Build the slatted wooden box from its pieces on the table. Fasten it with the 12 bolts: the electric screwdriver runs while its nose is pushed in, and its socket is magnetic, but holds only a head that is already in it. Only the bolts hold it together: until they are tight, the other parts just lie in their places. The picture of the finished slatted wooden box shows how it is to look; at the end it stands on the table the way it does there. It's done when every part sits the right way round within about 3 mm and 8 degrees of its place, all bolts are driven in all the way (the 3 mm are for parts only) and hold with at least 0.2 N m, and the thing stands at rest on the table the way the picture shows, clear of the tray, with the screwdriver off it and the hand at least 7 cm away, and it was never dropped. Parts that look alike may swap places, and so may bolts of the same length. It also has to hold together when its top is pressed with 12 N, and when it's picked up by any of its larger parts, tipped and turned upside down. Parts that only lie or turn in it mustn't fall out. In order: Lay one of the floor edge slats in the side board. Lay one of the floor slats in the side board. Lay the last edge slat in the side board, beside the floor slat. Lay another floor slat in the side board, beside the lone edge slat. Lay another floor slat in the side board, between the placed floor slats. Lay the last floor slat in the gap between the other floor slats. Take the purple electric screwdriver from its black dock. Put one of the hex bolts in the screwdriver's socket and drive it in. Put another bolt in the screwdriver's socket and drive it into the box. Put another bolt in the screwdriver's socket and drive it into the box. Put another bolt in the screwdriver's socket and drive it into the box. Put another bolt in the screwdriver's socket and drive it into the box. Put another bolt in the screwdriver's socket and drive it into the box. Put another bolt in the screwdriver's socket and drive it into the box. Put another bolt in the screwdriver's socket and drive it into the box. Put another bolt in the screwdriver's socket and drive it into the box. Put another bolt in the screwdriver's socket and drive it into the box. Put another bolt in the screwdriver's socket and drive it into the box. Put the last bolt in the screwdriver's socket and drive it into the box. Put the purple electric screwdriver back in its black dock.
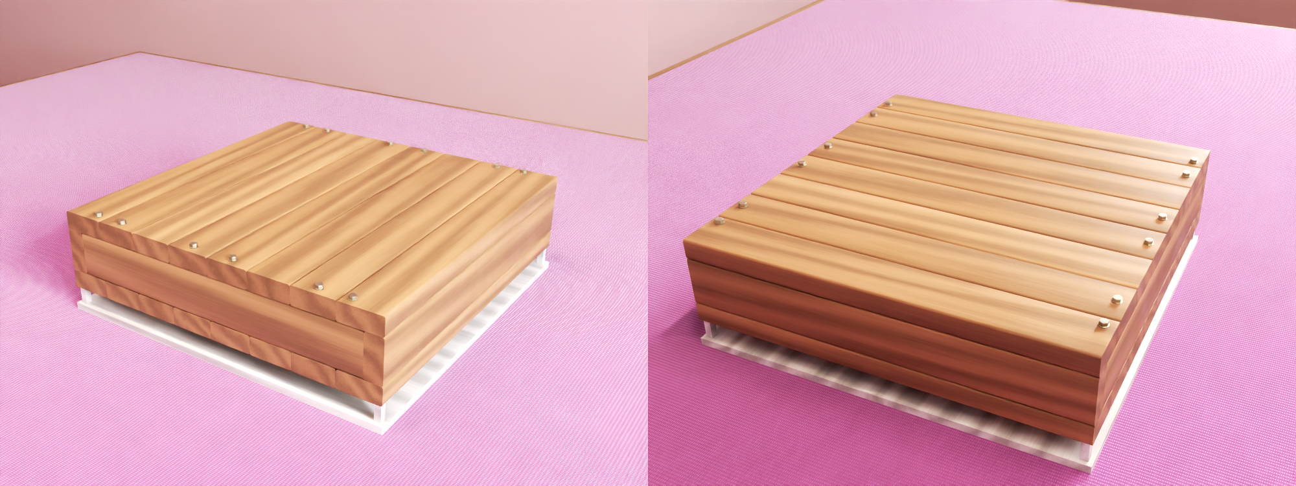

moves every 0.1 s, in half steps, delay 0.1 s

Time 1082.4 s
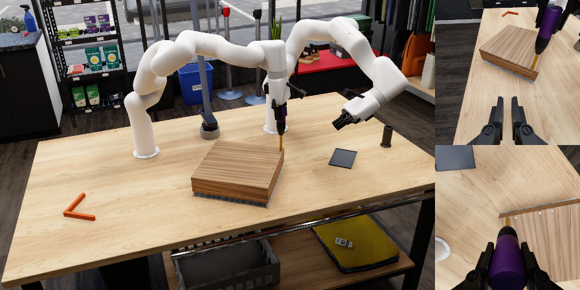C529 R554670613509600495448501415036e445611642 L606675596417554486483500599011e600606687

hold
R498518501
hold
hold
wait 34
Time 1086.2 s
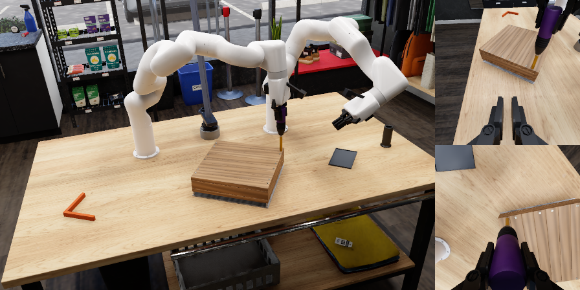C529 R554670613509600495448501415036e445611642 L606675596417554486483500599011e600606687

hold
L498500500500500500505
R496508501 L490498508500498502500
R496494501 L479496519499498504507
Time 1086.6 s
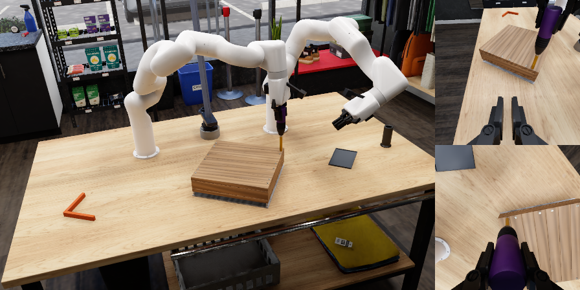C529 R554670613509600495448501415036e445611642 L606675596417554486483500599011e600606687

R496482501 L465494533498496508500
R499472498500504502500 L448494545496494509505
R491462496501516502500 L433492556495492511500
R482466491502530500500 L419492560494492515508
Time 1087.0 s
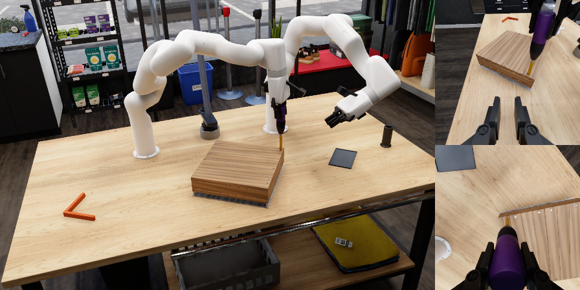C529 R553667613508600495447501415036e445611642 L599674603415550483481501598024e593601691

R471484485502542500500 L416492564494490517500
R465488477502550500500 L420488565493490519513
R463486476502554500500 L414484555492488523500
R462484478501556502500 L406484541493488527516
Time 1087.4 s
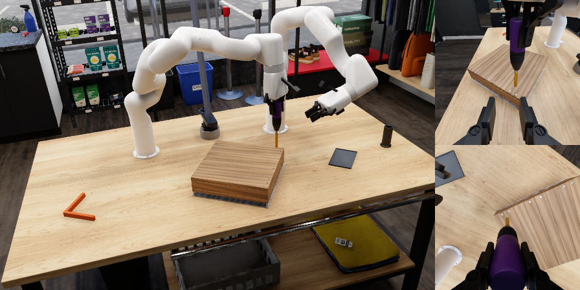C529 R548663610507600495426501433036e442608643 L582672615412539475474503596038e574594697

R465486481501554502500 L400482512491488529500
R466486479500554502500 L399480485490488531510
R464488479500554502500 L405480460493490529500
R464488481500554502500 L413482445494492525500
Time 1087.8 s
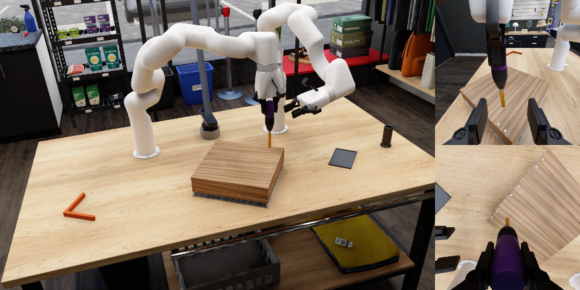C529 R541660606503600494405501468036e438605644 L561668619409519465464502593059e558593700

R462486480500554500500 L417488443493494521500
R462488480500552500500 L423492444494494517500
R462488478500554502500 L430494452497496514500
R464488479498554501500 L440494460498496508500
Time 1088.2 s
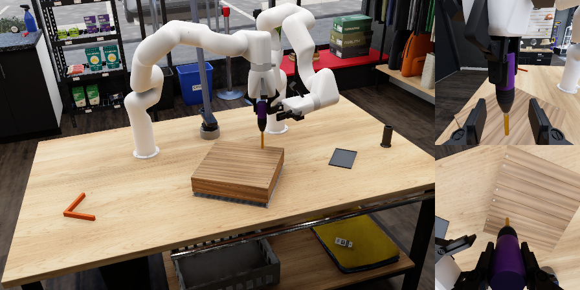C529 R533658602500600494400501506036e434603646 L544666608408504460460501592058e558593699

R469490482498548501500 L452496470e486502497
R475490484498542501500 L462496480
R478496488500532502500 L481496487
R483494494498522500500
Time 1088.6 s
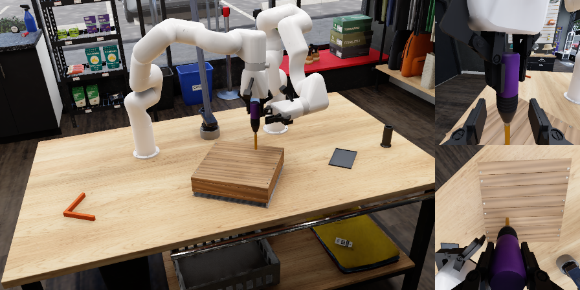C529 R526656598497600493409500541036e432601647 L534665601409500459459500591058e557593698

R490494498498512500500
hold
hold
hold
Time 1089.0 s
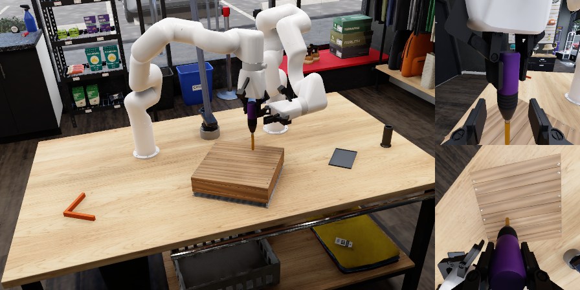C529 R524656597496600493414500551036e431601647 L533664601409500459459500591058e557593698

hold
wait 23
L494500499500500500503
L481502495500500502503
L469504492500500500493
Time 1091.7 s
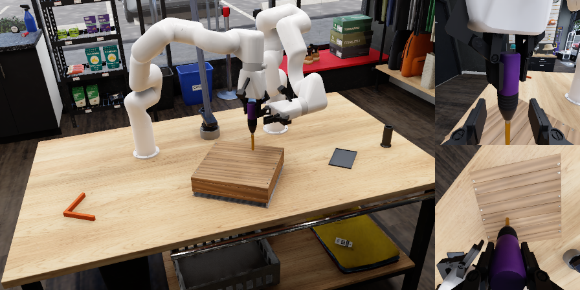C529 R524656597496600493414500550036e431601647 L533664600409500458458500591058e556593698

L466504488
L466500486500500500487
L469498484
L474498487
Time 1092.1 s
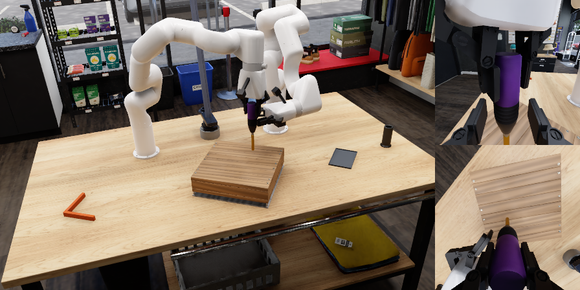C529 R524656597496600493414500550036e431601647 L526665598409500458458500591052e557593698

hold
hold
L500500500500500500460
L500500500500500500460
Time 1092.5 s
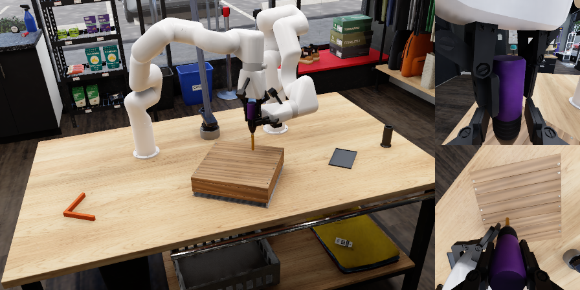C529 R524656597496600493414500550036e431601647 L523665596409500459459500591048e557593698

L500500500500500500460
R500498500 L500500500500500500464
R500500500
hold
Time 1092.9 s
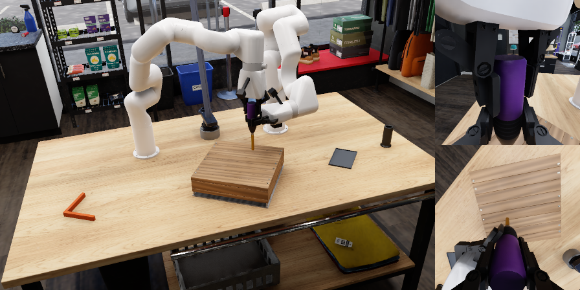C529 R524656597496600493414500550036e431601647 L523665596409500458458500591036e557593698

hold
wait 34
R500500500500500500519
hold
hold
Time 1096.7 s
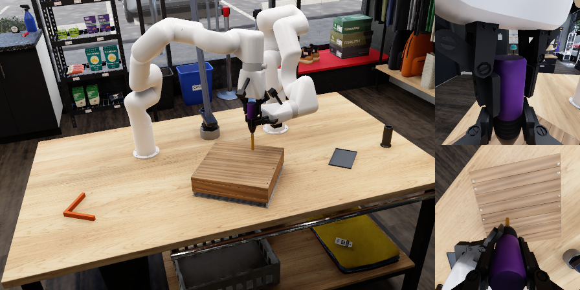C529 R524656597496600493414500550036e431601647 L523665596409500458458500591035e557593698

hold
hold
hold
R500496500
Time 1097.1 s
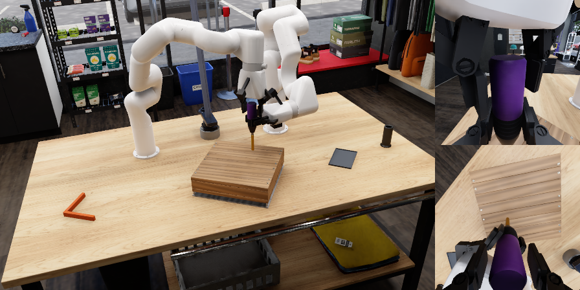C529 R524656597496600493414500550055e431601647 L523665596409500458458500591035e557593697

R498482500
R498464500
R500440500
R491436502
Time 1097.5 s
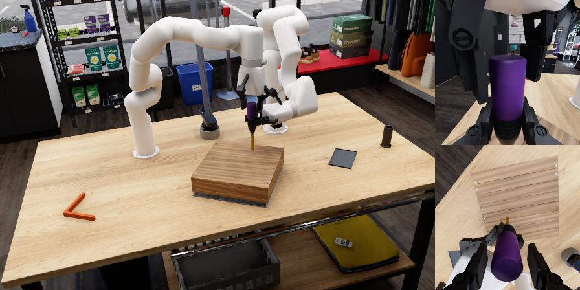C529 R523651597496600493414500550056e431601647 L523665596409500458458500591035e557593697

R462460497
R430498491502502499500
R412524491
R408536496502500499500 L504498501
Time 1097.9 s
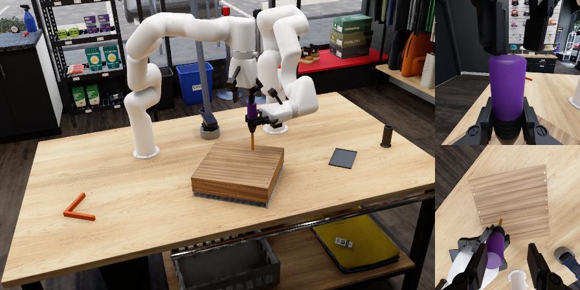C529 R514645596497600493414501551056e426598649 L523665596409500459459499591036e557593697

R399546492 L518494500500498502500
R395556484504502501500 L538492503500496502500
R402538490 L554496515500494500500
R396538489502500499500 L577494521500492500500
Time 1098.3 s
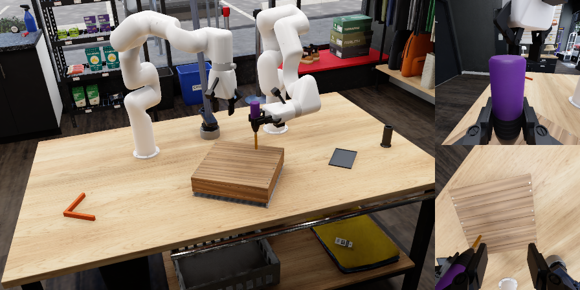C529 R494653594497600495414501550056e411593659 L527665597410500457457499590035e557593698

R398542489 L596498528500492500500
R402538488502500499500 L604502530500492500500
R402538488502500499500e451504533 L609504527500490500500
R401538490502500499500 L614502524500490502500
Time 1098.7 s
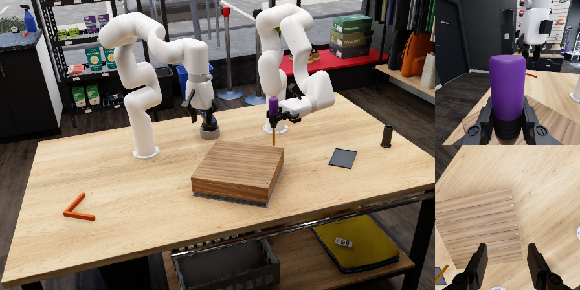C529 R473662591498600496414500551056e400593668 L547665603413501451451499587035e557593699

R402540495 L614502524500490502500
R403540493502500499500 L614504522500492500500
R401542490 L611504519500492500500
R404538489 L607502516500490500500
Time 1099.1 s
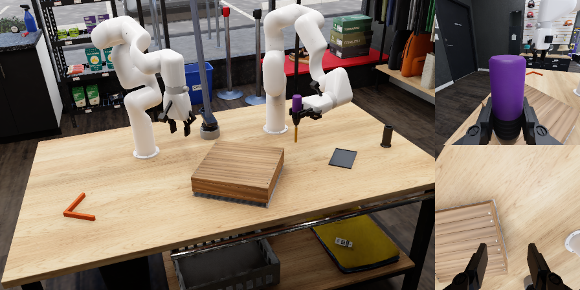C529 R453670590499600498414501550056e390594675 L570665608417500445445499583035e567593698

R400538490502500500500 L606500520500490500500
R405532493502500499500 L603498525498492500500
R413532493e479510519 L606498537500490500500
R428526492 L602498544500490500500e549512518
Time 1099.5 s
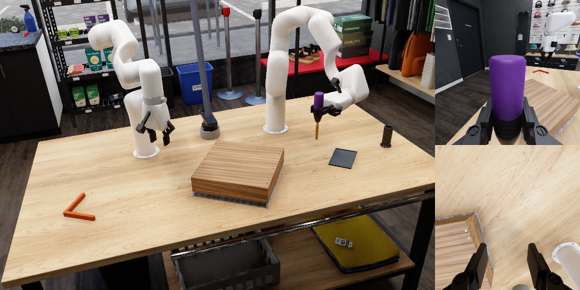C529 R432678588500600499414501550056e385596681 L592666612421500439439500579035e579595698

R450520496502500500500 L597500549500490500500
R470512497 L589502549500492500500
R484508500 L595500548500490500500
L598498545500490500500
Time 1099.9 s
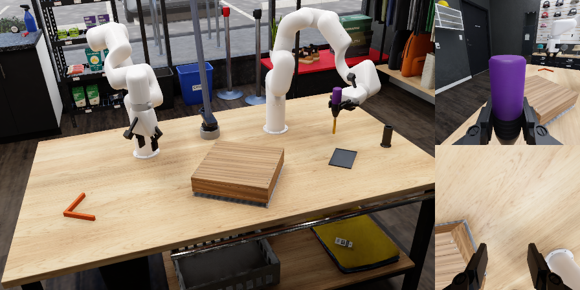C529 R423682587500600500414500550056e383597683 L612666623425500434434499575035e588597702

L594500546500492500500
L597502549500490500500
L599504551500490502500
L597500549498490500500
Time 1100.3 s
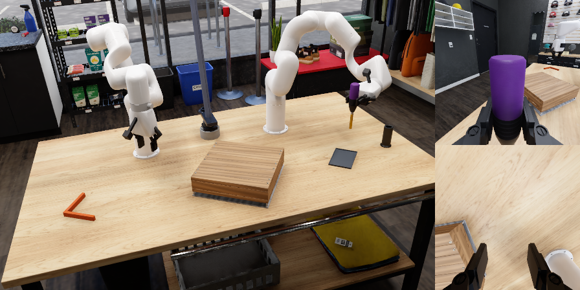C529 R422682587500600500414500551056e383597684 L630666631429501429429499571035e598602706

L595500548498490500500
L598498545500490500500
L599500541500490502500
L599496535498490500500
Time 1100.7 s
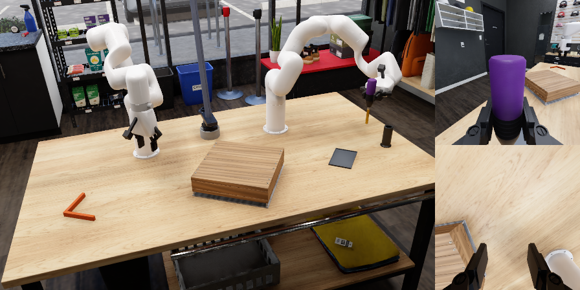C529 R422682587500600500414500550056e383597684 L653667643435500424424499565035e608609710

L601496531500490500500
L600498531500490500500
L581508524500492500500
L559518519498492500500
